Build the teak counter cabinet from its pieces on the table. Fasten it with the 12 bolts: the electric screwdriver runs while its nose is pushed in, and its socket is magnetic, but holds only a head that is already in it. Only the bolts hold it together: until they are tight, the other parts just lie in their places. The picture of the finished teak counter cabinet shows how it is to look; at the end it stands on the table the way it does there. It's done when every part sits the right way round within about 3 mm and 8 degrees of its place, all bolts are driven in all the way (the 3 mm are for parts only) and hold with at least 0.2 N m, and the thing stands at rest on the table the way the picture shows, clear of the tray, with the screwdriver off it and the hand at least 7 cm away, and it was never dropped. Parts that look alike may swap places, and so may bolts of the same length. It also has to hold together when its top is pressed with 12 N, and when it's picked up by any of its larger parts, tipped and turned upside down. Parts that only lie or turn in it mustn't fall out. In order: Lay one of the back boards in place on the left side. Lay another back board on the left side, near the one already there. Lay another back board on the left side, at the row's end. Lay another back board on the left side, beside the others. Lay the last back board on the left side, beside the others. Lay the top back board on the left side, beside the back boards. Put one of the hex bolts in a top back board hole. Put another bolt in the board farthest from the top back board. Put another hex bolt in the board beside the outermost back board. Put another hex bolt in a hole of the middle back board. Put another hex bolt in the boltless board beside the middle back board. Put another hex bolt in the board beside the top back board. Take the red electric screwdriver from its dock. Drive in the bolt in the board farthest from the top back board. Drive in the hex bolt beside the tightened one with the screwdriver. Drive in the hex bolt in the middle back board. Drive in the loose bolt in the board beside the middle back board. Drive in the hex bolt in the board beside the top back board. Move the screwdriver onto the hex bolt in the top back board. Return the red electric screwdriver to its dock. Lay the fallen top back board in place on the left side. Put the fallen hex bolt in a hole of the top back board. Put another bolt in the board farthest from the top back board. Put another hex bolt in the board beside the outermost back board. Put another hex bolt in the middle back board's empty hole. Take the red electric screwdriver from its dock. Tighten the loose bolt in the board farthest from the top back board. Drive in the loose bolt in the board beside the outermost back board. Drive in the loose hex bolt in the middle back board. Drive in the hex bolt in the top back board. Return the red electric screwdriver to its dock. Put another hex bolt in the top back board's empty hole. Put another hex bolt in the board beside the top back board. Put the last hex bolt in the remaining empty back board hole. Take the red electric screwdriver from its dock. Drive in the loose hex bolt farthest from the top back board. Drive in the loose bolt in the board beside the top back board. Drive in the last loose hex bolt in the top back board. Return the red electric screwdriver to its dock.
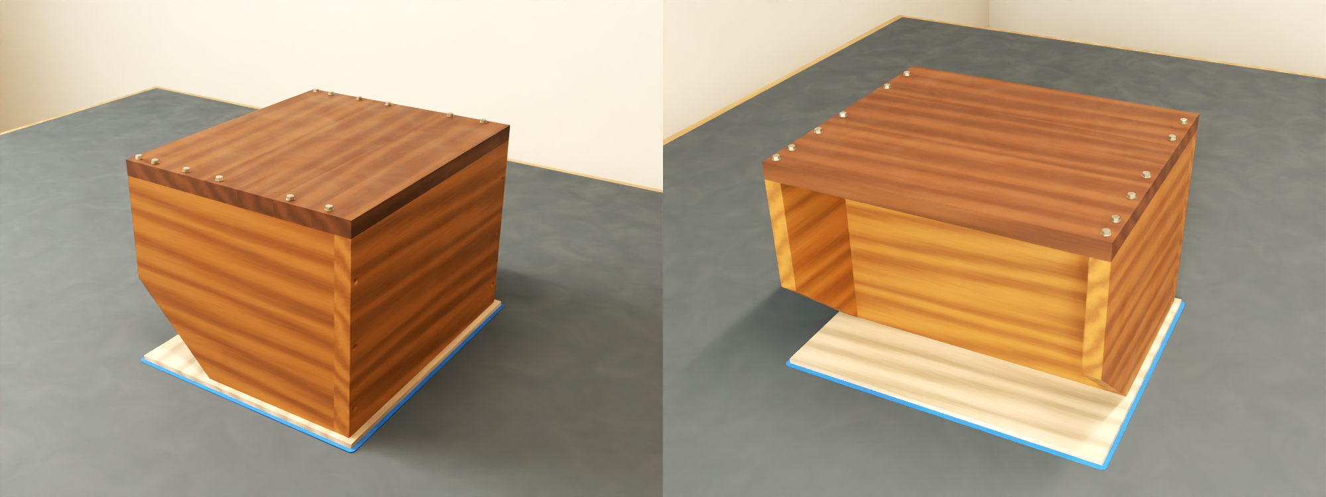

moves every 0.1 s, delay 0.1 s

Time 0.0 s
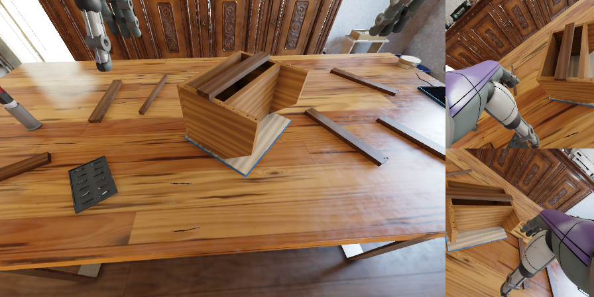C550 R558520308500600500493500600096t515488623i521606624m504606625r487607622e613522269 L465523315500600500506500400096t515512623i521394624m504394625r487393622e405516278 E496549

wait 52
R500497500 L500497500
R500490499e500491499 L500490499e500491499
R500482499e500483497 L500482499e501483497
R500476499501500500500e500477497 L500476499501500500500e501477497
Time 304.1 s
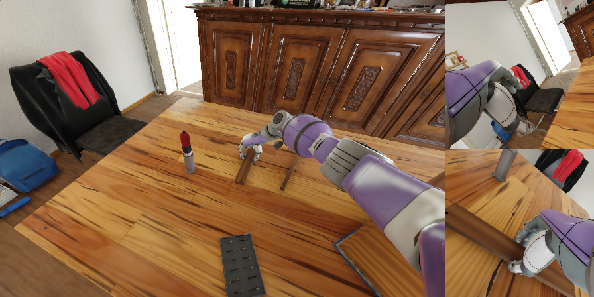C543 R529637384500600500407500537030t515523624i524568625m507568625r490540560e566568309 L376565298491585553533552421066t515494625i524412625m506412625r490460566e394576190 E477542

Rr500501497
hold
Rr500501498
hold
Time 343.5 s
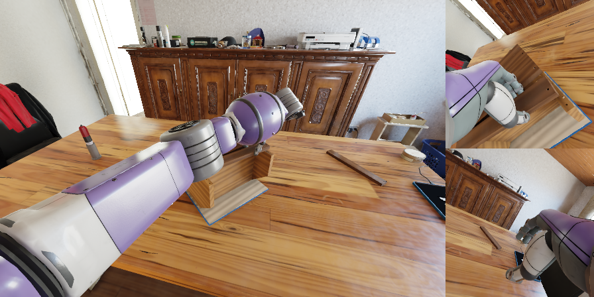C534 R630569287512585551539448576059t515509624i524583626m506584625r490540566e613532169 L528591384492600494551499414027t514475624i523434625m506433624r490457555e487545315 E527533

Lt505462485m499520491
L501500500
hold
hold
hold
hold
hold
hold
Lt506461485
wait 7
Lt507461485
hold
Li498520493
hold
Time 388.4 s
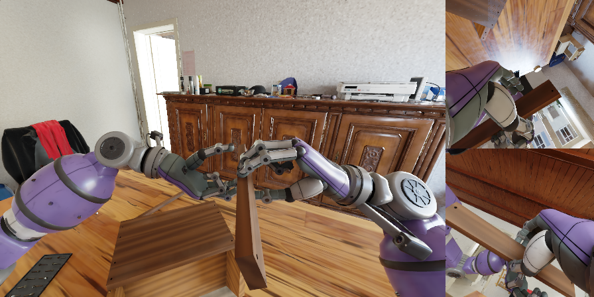C522 R511538308407537508464407505030t516524624i524569625m506569625r490543555e579587250 L507541328593464492464407505061t515491624i523415626m507416625r490460566e402571293 E528521

L506497500
L503499500
L502500500
hold
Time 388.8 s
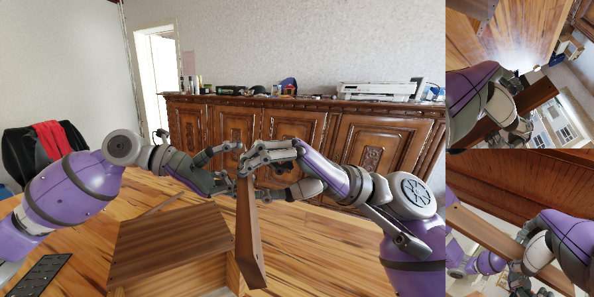C522 R511538308407537508464407505030t516524624i524569625m506569625r490543555e579587250 L510540328593464492464407505061t515491624i523415626m507416625r490460566e403570295 E528521

Rt502536485
hold
hold
Ri498484495 Lt500496500i500502500m500503500
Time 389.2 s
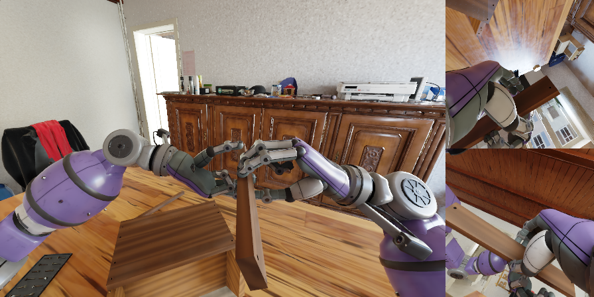C522 R511538308407537508464407505030t515524624i524569625m506569625r490543555e579587250 L510540328593464492464407505061t515491624i523415626m507416625r490460566e404570295 E528521

Lt500494500i500504500m500505500
Rt504536486 Li500504500
Lt500496500i500505500m500505500
Lt500496500i500505500m500505500
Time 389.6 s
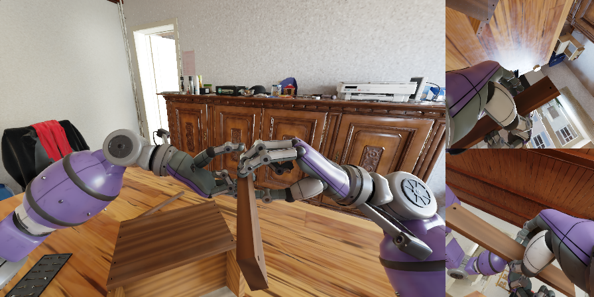C522 R511538308407537508464407505030t515524624i523569625m506569625r490543555e579587250 L510540327593464492464407505052t515486625i523419626m507420625r490460566e404570295 E528521

Lt500496500i500505500m500505500
Lt500496500i500505500m500505500
Lt500496500i500506500m500505500
Lt500496500i500506500m500505500
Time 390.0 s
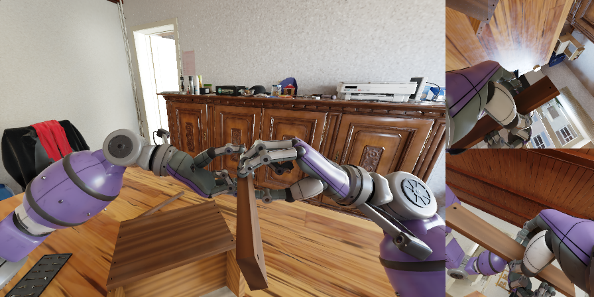C522 R511538308407537508464407505030t515524624i523569625m506569625r490543555e579587250 L510540327593464492464407505042t515482625i523425626m507426625r490460566e404570295 E528521

Lt500496500i500506500m500505500
Lt500495500i500506500m499500500
Lt501494499i500504499m499503499
Lt502479495i499510497m499509497r500500498
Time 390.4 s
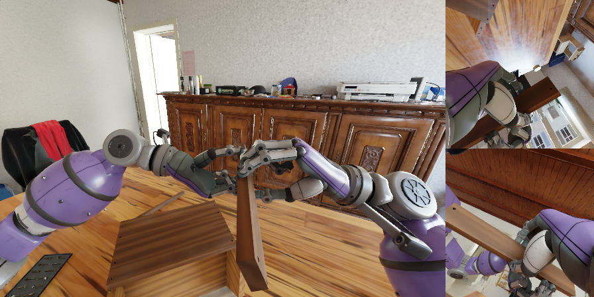C522 R511538308407537508464407505030t515524624i523569625m507569625r490543555e579587250 L510540327593464492464407505034t515479625i524430626m507430625r490460566e404570295 E528521

Lt503466488i498517494m500516494r500500497
Lt504463486i498519494m500518493
Lt504463485i498521493m499519492r500500497
Lm499519493r500500497
